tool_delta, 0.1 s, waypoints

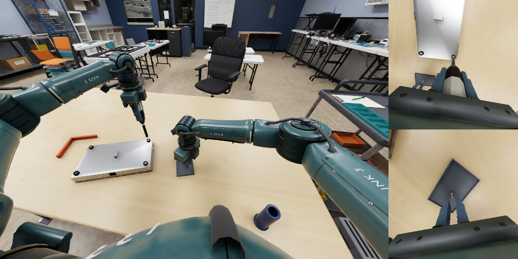R -26 485 332, 0 100 0, 57 0 82, 14. L -234 321 463, 0 100 0, -5 0 100, 33. Base. Head 10 41. Camera 519, 0 66 76, 100 0 0

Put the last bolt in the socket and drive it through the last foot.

R500500500500500500496 L500500499500500500467 B500501500 E499500
